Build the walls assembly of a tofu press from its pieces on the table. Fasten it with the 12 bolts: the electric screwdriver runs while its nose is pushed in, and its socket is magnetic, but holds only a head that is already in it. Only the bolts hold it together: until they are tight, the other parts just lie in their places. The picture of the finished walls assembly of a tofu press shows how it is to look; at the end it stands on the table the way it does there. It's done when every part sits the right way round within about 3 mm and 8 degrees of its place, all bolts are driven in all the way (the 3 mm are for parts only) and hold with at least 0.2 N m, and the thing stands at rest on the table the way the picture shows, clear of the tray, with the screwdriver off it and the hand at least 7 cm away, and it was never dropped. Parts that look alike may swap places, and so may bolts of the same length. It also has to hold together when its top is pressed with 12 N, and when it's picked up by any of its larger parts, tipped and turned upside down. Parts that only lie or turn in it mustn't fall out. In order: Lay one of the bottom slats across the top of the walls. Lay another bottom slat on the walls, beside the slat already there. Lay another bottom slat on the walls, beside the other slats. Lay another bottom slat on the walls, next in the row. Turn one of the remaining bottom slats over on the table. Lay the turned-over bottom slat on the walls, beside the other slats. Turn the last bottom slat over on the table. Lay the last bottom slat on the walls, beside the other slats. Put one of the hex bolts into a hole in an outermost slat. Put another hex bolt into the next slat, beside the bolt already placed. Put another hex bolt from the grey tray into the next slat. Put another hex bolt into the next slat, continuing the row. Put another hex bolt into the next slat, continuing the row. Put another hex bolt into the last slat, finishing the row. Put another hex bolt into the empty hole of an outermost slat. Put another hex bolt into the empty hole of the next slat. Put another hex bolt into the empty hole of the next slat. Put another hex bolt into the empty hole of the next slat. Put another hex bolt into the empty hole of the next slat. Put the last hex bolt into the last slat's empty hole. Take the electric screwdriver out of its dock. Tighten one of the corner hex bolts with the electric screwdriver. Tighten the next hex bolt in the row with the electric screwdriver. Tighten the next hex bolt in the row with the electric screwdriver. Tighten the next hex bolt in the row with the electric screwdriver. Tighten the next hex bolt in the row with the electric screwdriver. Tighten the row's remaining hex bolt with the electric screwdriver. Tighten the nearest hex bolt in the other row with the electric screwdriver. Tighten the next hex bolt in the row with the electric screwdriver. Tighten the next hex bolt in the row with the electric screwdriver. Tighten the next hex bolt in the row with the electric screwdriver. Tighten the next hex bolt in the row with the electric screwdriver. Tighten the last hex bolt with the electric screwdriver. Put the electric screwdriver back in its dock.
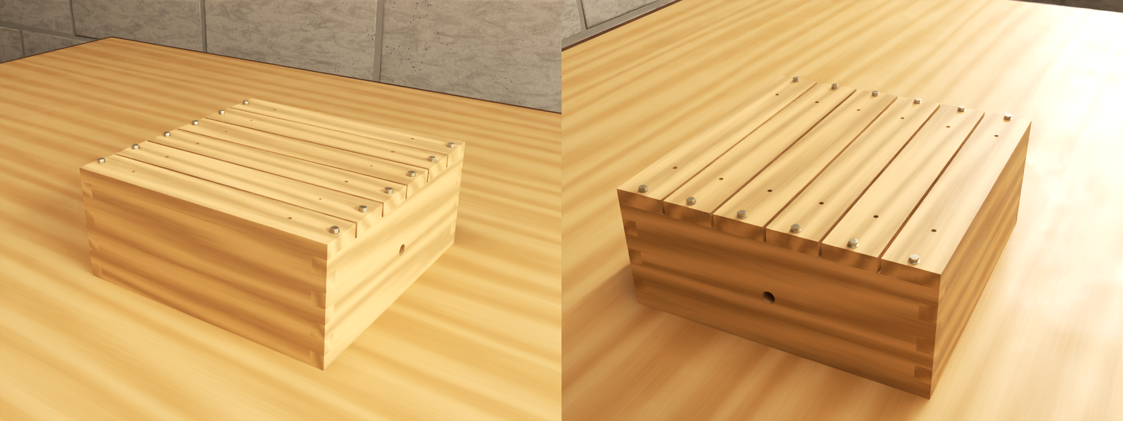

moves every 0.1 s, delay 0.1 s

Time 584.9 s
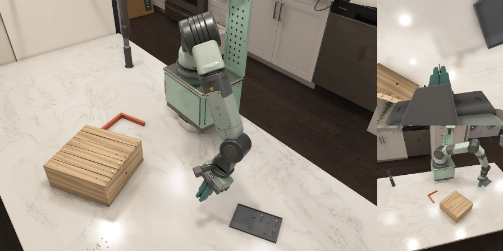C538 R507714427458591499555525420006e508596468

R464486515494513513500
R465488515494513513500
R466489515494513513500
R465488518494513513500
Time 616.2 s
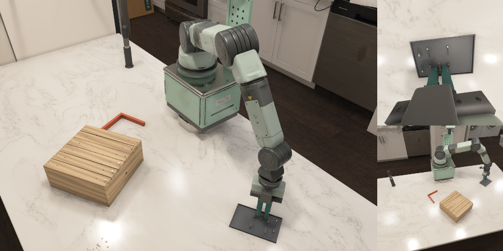C538 R558726416496599488406500534013e534604468

R499505499
R500504499
R500504499
hold
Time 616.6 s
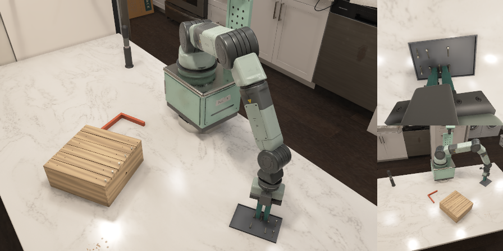C538 R558728416496599488406500534013e534606467

R500502500
hold
hold
hold
R500502500500500500487
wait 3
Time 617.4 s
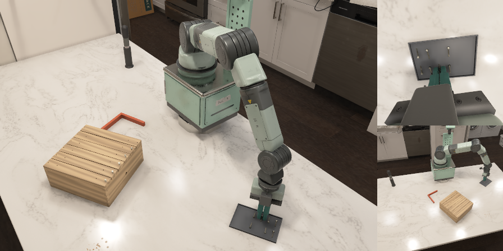C538 R558728416496599489406500534006e534607467

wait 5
Re511499504
hold
R500501500
hold
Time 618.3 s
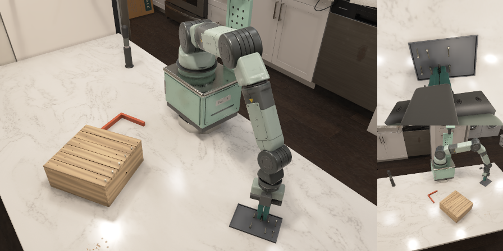C538 R558728416496599489406500534006e536606468

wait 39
R498498500501500500500
R495491500
R488483501503499501500
R478478502507498503500
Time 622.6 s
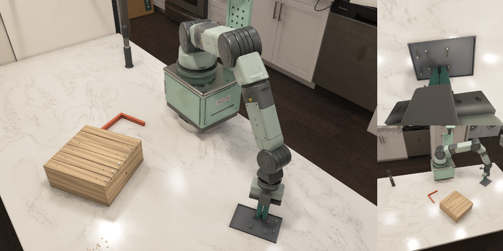C538 R557726416496599489406500534006e535605468

R467475503511498504500
R460473505514497504500
R455472507516496503500
R452470509517496502500
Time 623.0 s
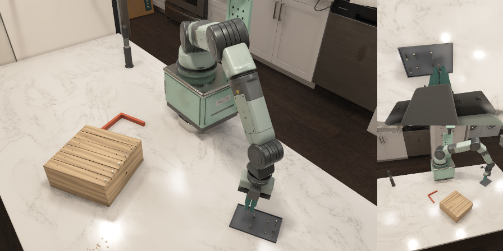C538 R542715418491599506405490529006e522599468

R451469511518496501500
R453471512518496501500
R454473514517496500500
R455475517518496499500
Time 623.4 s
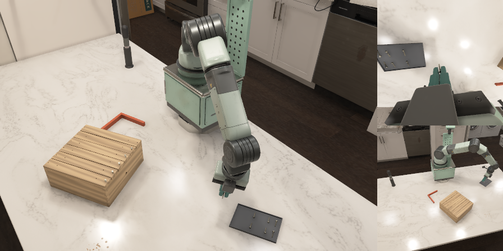C538 R524703422489596527404483521006e511597468

R454477521519496498500
R453480524519496497500
R451483527519496496500
R452489528519497496500
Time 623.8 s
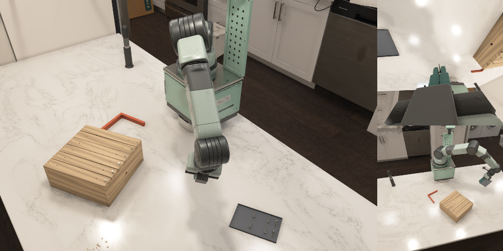C538 R502692433491584553402483509006e497597468

R454494530518497496500
R457497532517496496500
R459499534516496496500
R459501536514496496500
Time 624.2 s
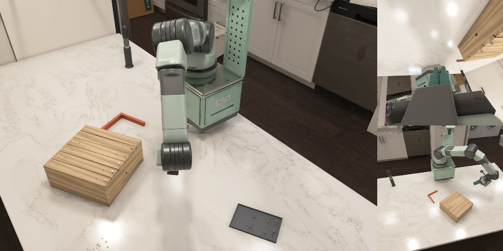C538 R485690445493571570401488501006e489600469

R459503538513496496500
R461505540513495497500
R463506541512495498500
R466506543512495498500
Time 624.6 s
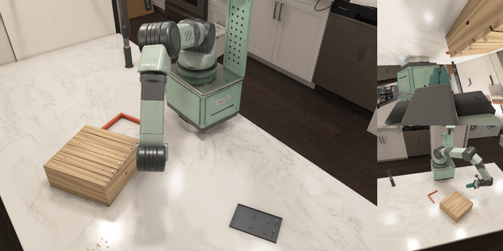C538 R466691463491554584400495492006e478602472

R471506540511496497500e481505506
R477507536510497497500
R486508525508498498500
R492509514505499499500
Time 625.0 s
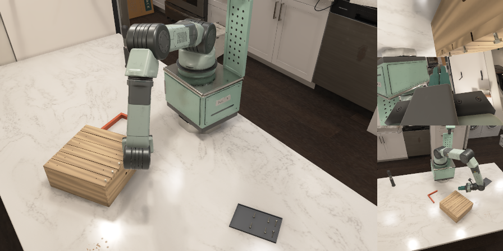C538 R456694478489542590401501488006e472604473

R497508505
hold
R500501500500499500500
hold
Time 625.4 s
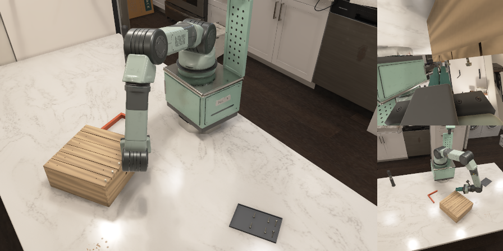C538 R454697482488538592401502487006e471607473

R500500500500500500500
hold
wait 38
R501502498
R501503497
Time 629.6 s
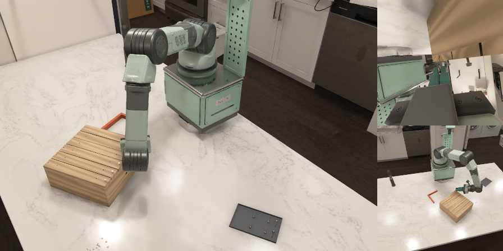C538 R454697482488538592401502486006e471607473

R501503498
R500503499
R500503500
R500502500
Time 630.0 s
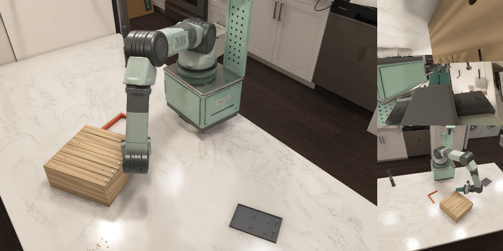C538 R454698481488538592401502486006e471608472

R500502500
hold
R500501500
R500501500
R500502500
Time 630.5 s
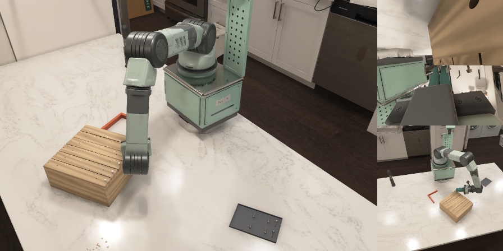C538 R454699481488538592401502486006e471609472

hold
R500501500
hold
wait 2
Re508499497
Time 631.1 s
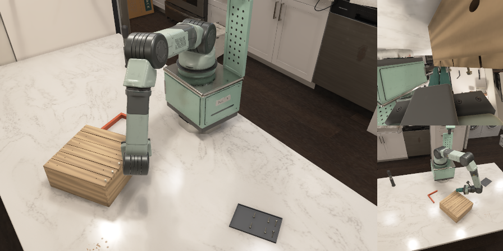C538 R454700481488538592401502486006e471610472

hold
hold
hold
hold
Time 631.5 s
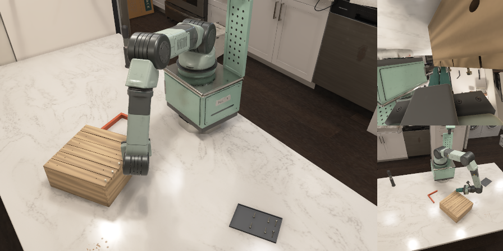C538 R454700481488538592401502486006e473609471

hold
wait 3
R500500500500500500514
R500500500500500500506
hold
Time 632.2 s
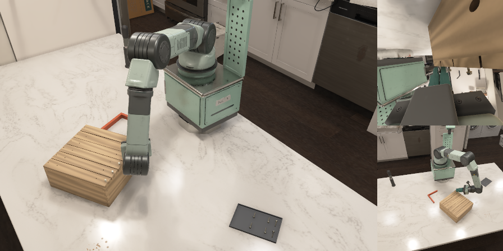C538 R454700481488538592401502486014e473609471

hold
hold
hold
hold
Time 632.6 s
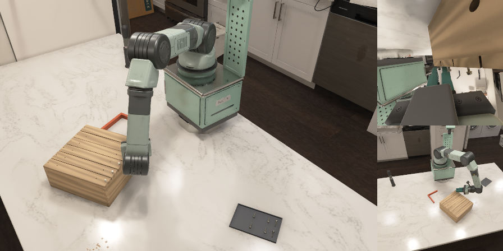C538 R454700481488538592401502486012e473609471

hold
hold
hold
hold
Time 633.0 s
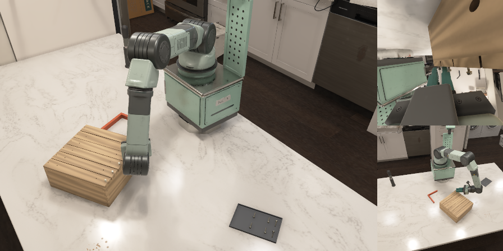C538 R454700481488538592401502486012e473609471

hold
hold
hold
hold
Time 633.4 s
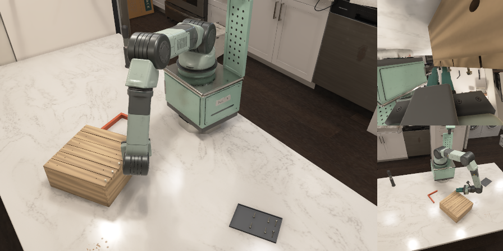C538 R454700481488538592401502486012e473609471

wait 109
R501498499
R503494498499498499500
R506491497498496498500
R510493495496492496500
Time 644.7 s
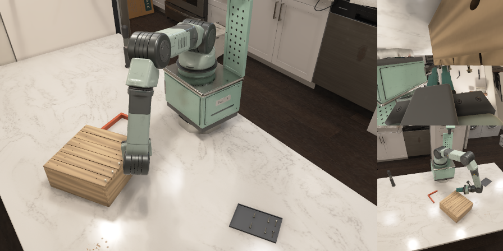C538 R455698481487539591401503484012e474607472

R514496493494489494500
R518498492492486493500
R520498491492484493500
R521499491492483493500
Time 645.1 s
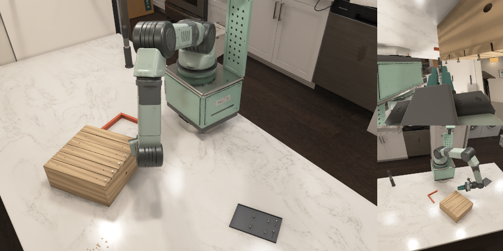C538 R460697478477547585405508470012e478600472

R520500492493484493500
R521500490493483493500
R520500489494483493500
R519501488494483493500
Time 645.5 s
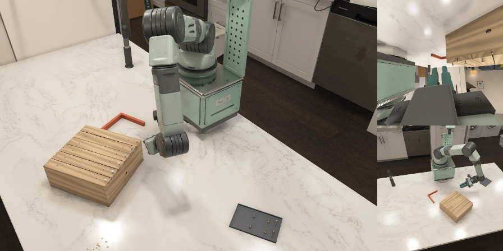C538 R469696474463559572417513446012e485592474

R519501487494483494500
R518500486495482494500
R518500485495482494500
R519500484495482495500
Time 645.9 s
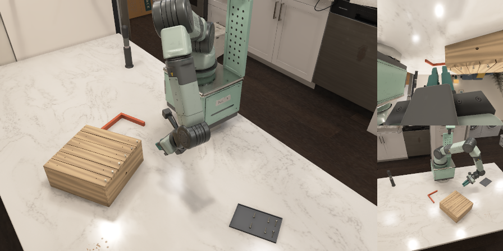C538 R477697469452568555435514426012e491586475

R520500483495482495500
R520500482495482495500
R520500482496482496500
R521500480496481496500
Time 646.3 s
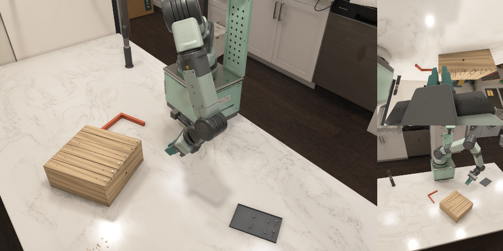C538 R486697460445576533461512409012e498582477

R521501480496481496500
R522502479496481497500
R523501478496482497500
R524501477496482497500
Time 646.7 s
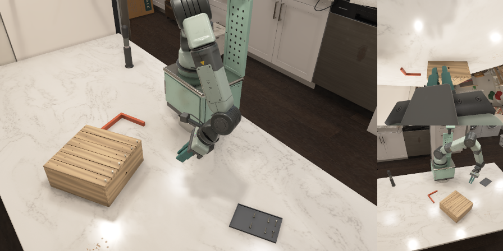C538 R495697451442580513488508401012e504580477

R525501477496481498503
R525503477496481498500e511502498
R526506478496481498500
R527508477496481499497
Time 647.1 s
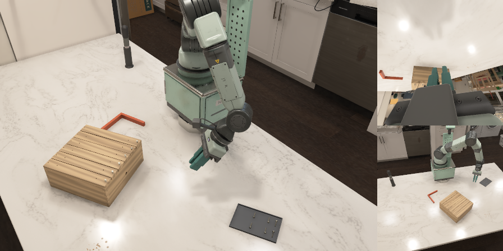C538 R505698443443582495513503401014e508580477

R530509475495481499500
R531509475495481500500
R533510474495481500500
R534512473496481500500
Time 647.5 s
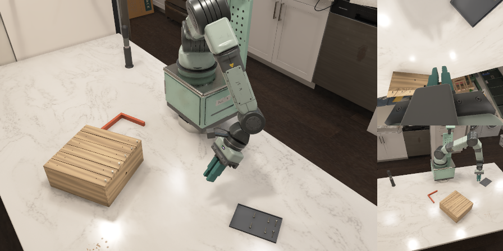C538 R517701432448582474540496408011e515584475

R536513471495481500500
R537514472495481501500
R540516471494481501500e517523491
R540517471494481501500
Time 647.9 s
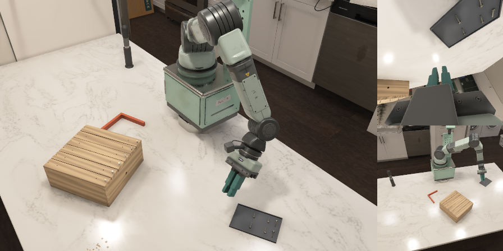C538 R534708418459578454566491426011e525594470

R540517472494481501500
R544517472494481502500
R544516475494483502500
R539516480494485501500
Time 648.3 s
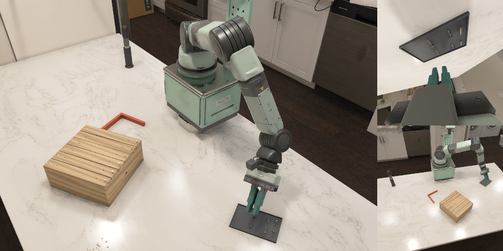C538 R552715406471573438584488447011e533605468

R532516484495488501500
R519514491497493500500
R509511496499497500500
hold
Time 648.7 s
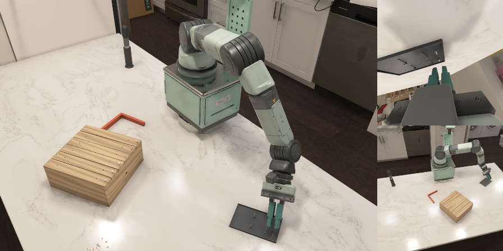C538 R563721400480569431591487460011e538612467

R501502500
hold
hold
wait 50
R499502500
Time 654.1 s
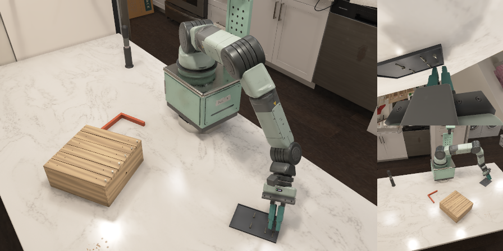C538 R563722400480569430591487461011e539613467

R499505499
R499507499
R500506500499500500500
R500505500
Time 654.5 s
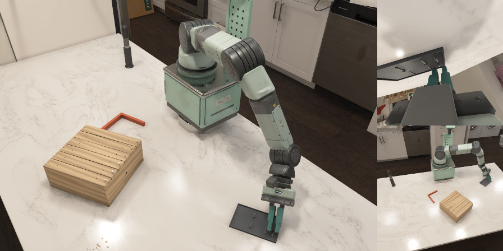C538 R563724400480569430591487461011e539615467

R500504500
R499503500
R500502500
R500502500
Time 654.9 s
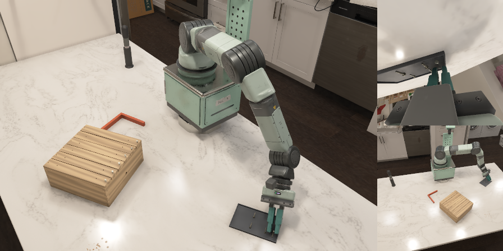C538 R563725400480568430591486461011e539616466

hold
hold
R500502500500500500489
hold
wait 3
